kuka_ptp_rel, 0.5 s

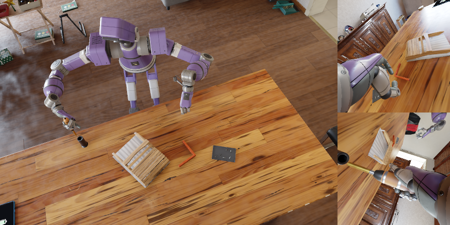R joints 25 71 8 99 118 -40 -128, 561 -403 1025, 93 -8 -37, 6 100 -7, 0, tips 63 97 79, 21 36 83, 6 28 65, -11 28 60. L joints 59 64 -12 120 67 -85 19, 483 300 1022, 0 1 -100, -97 26 0, 12, tips 18 -28 106, 18 -66 108, 7 -44 74, -10 -40 66. Torso joints 419. Base. Camera 1366 232 2397, -54 -2 -84, 8 99 -7

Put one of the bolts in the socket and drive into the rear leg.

R: PTP_REL {A1 0.02, A2 0.04, A3 0.06, A4 -0.02, A5 0.03, A6 -0.06, A7 0.03}
R: SET_index({index_x 0.4, index_y -0.3, index_z -1.3})
R: SET_ring({ring_x -0.7, ring_y -0.4, ring_z -1.0})
L: PTP_REL {A1 0.23, A2 -6.51, A3 -5.86, A4 -13.96, A5 -9.47, A6 7.29, A7 -5.09}
L: GRIP(3.4)
L: SET_thumb({thumb_x 0.0, thumb_y -2.8, thumb_z 0.1})
L: SET_index({index_x 1.0, index_y 3.8, index_z 0.1})
